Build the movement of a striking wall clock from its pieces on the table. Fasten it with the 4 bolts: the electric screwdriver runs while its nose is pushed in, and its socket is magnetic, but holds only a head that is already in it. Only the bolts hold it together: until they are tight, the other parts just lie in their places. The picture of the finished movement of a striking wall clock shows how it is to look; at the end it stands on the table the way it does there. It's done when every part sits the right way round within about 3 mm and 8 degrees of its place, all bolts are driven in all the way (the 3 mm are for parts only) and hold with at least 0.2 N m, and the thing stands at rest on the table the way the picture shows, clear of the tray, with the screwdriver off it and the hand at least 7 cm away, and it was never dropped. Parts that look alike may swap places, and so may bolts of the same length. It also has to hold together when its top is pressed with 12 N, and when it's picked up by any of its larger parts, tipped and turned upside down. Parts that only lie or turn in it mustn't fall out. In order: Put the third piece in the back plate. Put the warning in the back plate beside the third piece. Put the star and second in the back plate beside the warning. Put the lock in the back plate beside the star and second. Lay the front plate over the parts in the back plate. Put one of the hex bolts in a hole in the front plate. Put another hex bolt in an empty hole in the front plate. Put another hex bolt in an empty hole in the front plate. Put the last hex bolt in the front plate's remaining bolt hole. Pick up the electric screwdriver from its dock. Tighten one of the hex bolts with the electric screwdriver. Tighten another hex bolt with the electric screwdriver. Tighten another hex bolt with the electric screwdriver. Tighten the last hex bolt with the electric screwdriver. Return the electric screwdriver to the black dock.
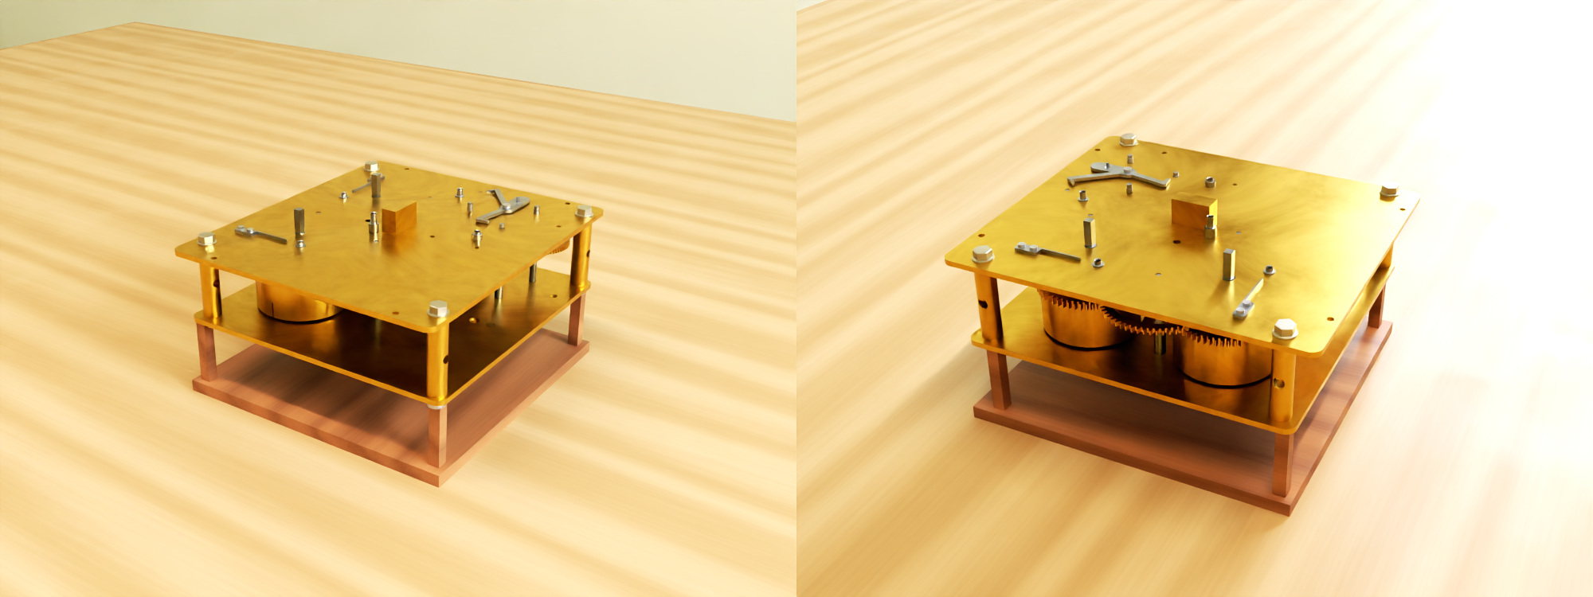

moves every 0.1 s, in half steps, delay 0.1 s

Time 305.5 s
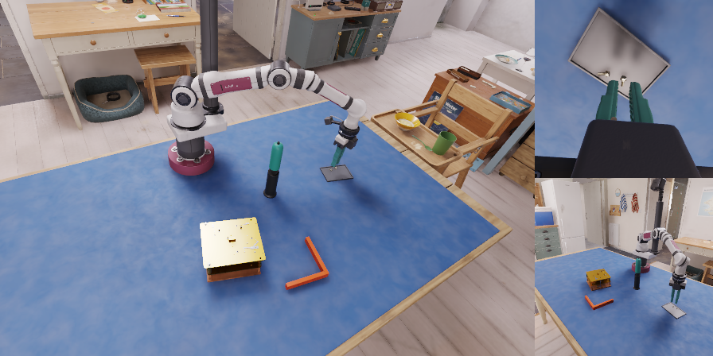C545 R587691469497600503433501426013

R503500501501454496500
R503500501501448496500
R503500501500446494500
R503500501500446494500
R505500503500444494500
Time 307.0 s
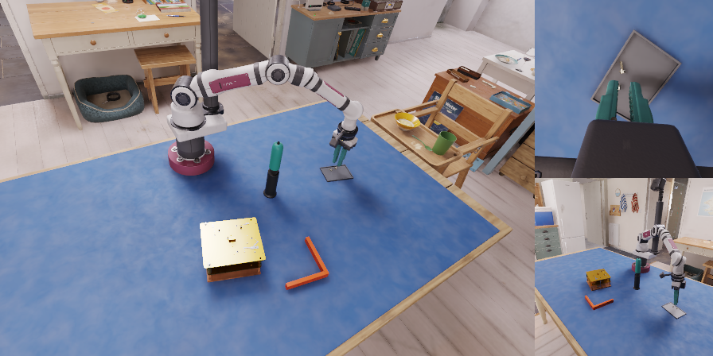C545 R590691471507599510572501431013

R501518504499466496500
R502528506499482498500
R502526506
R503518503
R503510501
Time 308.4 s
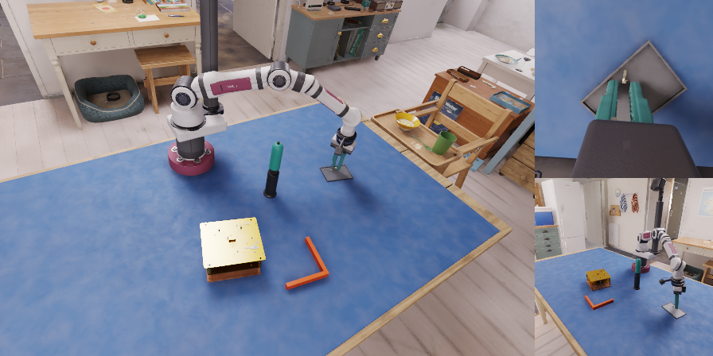C545 R591698472507599511585500448013

R501514502
R501512502
R500508500500502500500
hold
hold
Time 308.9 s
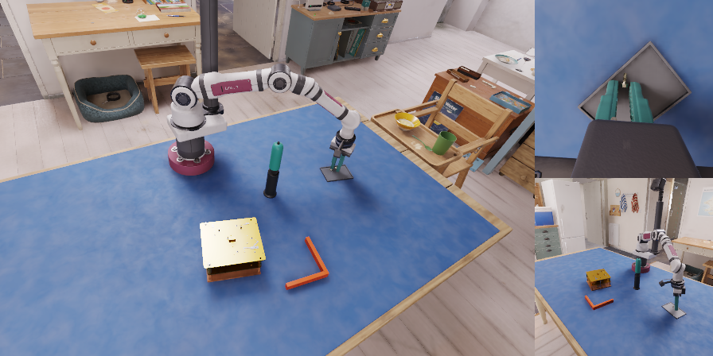C545 R591701472507599511585500447013

R500502500499500498487
hold
hold
hold
hold
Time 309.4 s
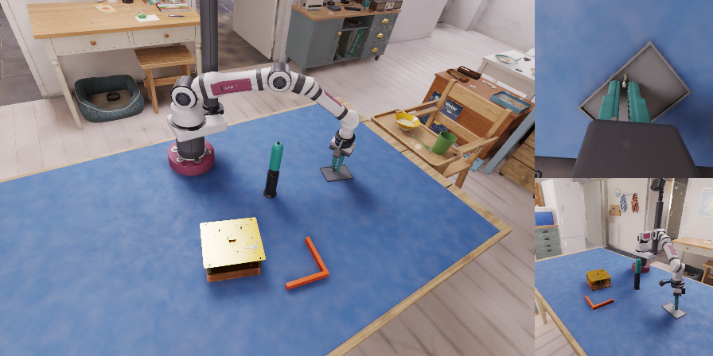C545 R591701472508599511585499447009

R499500498
R499494498
R500482500
R500472500
R500474500
R500482500
hold
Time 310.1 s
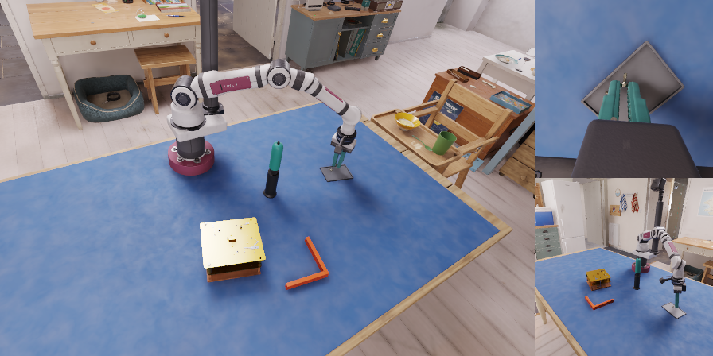C545 R591696472508599511585499447009

R500496500
hold
R500500500
hold
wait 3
R497500499
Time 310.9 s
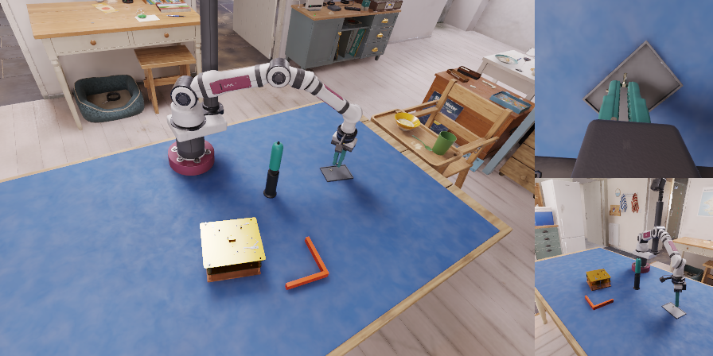C545 R591695472508599511585499447009

R490498489497502505500
R477494476492504509500
R457488453487506517500
R440484434480510523500
R428482425478512529500
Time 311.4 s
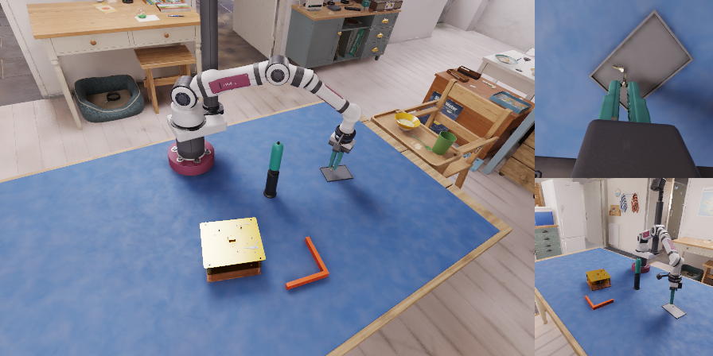C545 R584693465499600504582503443009

R423480422475514532500
R423478421475514532500
R422478419474514530500
R422480419474514530500
R423480421475512532500
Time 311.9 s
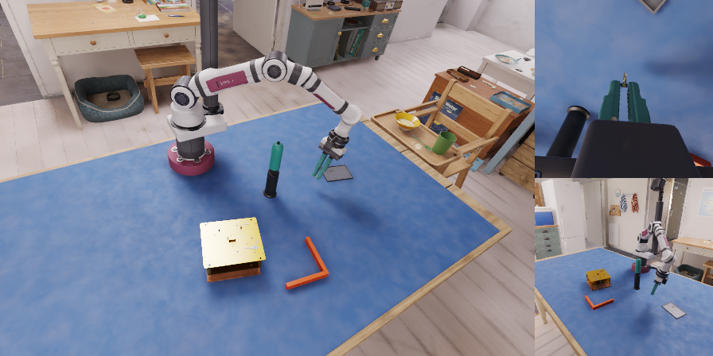C545 R561687441470594483572510431009

R421478421475512532500
R421476421473514532500
R421474423473514532500
R421474423475514532500
R423474422475514532500
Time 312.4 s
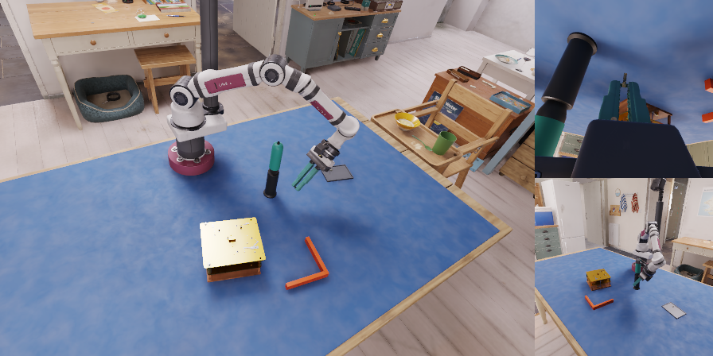C545 R539680420443576470559512420009

R423474422474512530500
R423474422474512530500
R421472423475514532500
R424472424475514532500
R427474427476512529500
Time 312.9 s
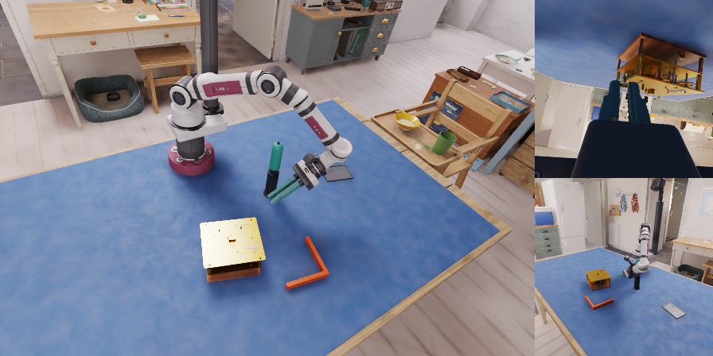C545 R518673399421550465545508411009

R439486438479510526500
R454500452484506520500
R472520474489504512500
R490534491
R499530498
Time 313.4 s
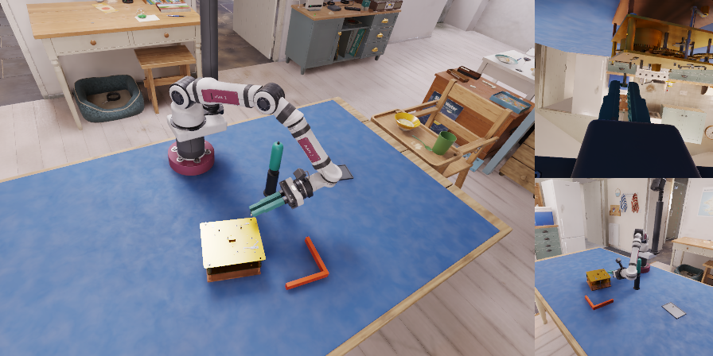C545 R507675389412533465538503408009

R500518500
R502508499
hold
hold
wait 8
R500500500501500497500
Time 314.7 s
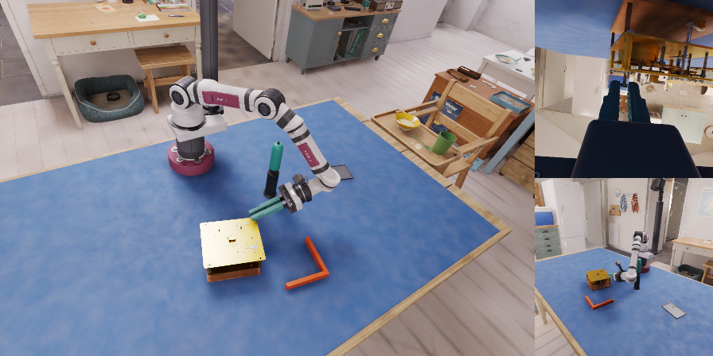C545 R508678389412533465538503408009

R500500500503500491500
R498502501506500485500
R499502503506500487500
R501500502504500492500
hold
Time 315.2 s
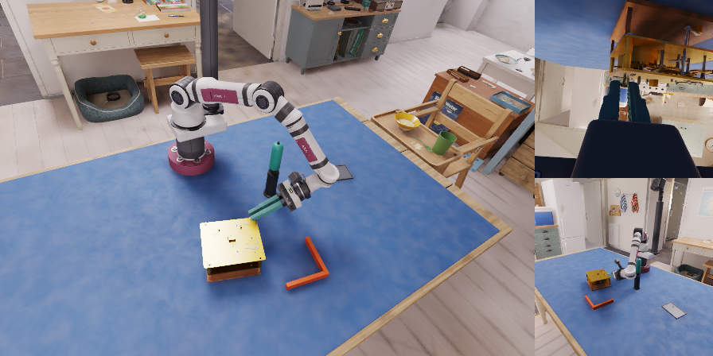C545 R507678389416542466539503408009

hold
hold
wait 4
R500500500497500505500
R502500499494500513500
R502500499492500513500
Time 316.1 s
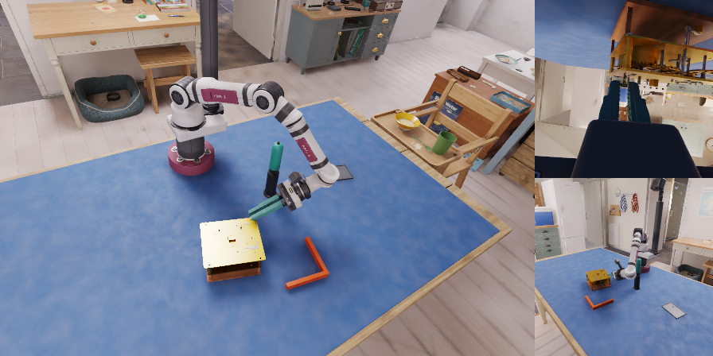C545 R508678389414538466538503408009

R500500500496500508500
hold
hold
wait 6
R501502502
hold
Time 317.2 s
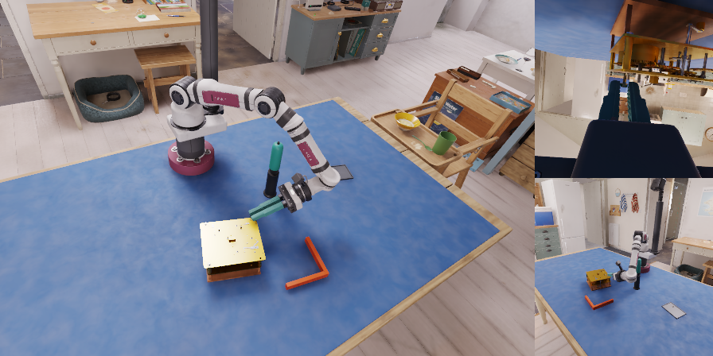C545 R508678389413535465538503408009

R500502500
R497502499
R500502500
R500502500
R500504500
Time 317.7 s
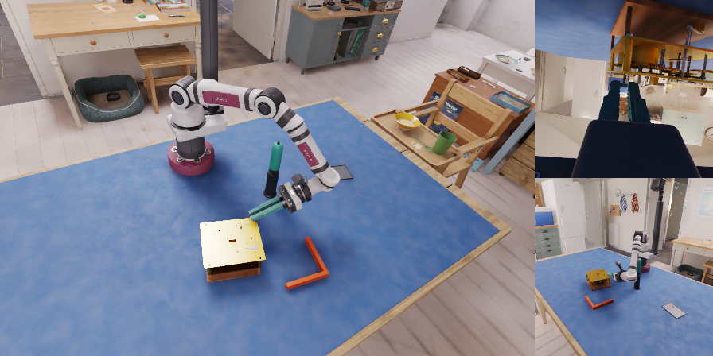C545 R508679389413535465538503408009

R500502500500500500500
hold
R500500500
hold
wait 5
R500504500
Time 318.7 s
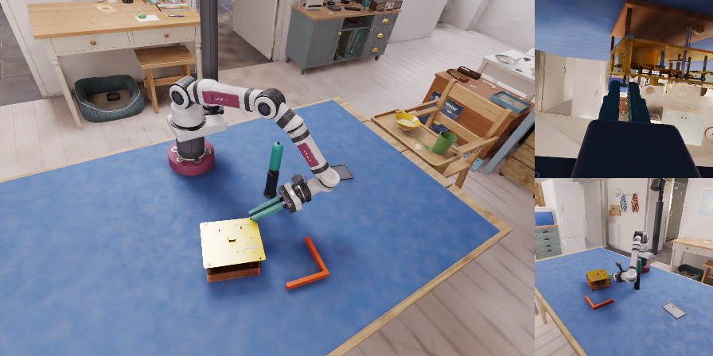C545 R508679389413535465538503408009

R500506500
R500504500
R500504500500500500514
R500502500500500500504
hold
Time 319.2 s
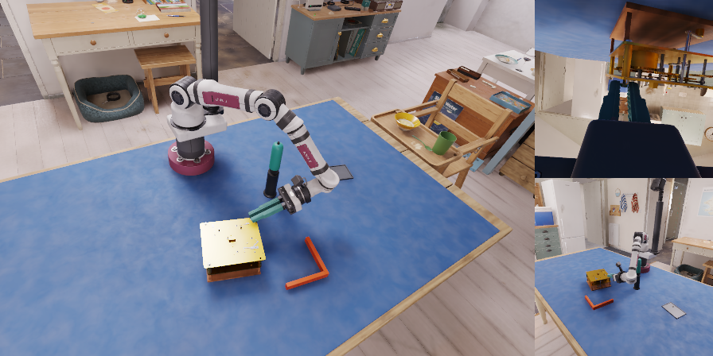C545 R508680389413534465538503408011

hold
hold
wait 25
R505496503
R513488506
R522476514501502496500
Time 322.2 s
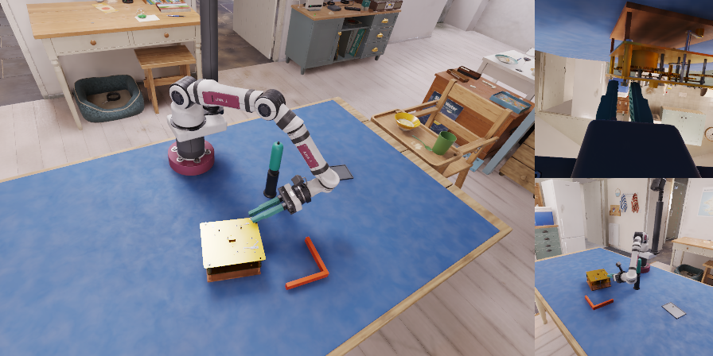C545 R508680389413535465538503408013

R532466525500504487500
R550474549503508472500
R568492570506514456500
R578502581506518447500
R581506585506518443500
